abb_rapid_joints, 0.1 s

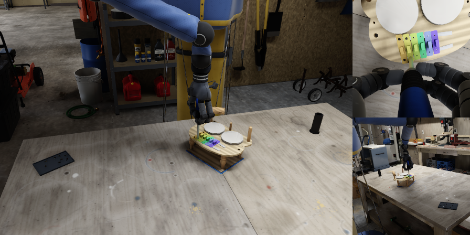R joints 83 5 -112 98 -69 -13 140, 620 145 186, 4 0 -100, 74 67 3, 14, tips 0 -21 158, 15 16 159, -15 16 160. Torso joints 944. Base. Camera 1640 344 793, -83 -24 -50, -28 96 0
MoveAbsJ [82.7,5.1,-111.8,97.8,-68.7,-12.5,139.9], vmax, fine, tool0;
g_MoveTo 14.3;
Set_thumb [0.0,-20.6,157.6];
Set_index [15.2,16.1,159.5];
Set_middle [-15.2,16.3,160.1];
Set_torso [943.8];
Set_base [0.0,0.0,0.0];

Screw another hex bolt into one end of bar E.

MoveAbsJ [82.6,5.2,-111.8,97.8,-68.6,-12.6,139.9], vmax, fine, tool0;
g_MoveTo 0.5;
Set_thumb [0.0,-3.5,146.9];
Set_index [15.2,0.3,150.6];
Set_middle [-15.2,4.2,154.8];
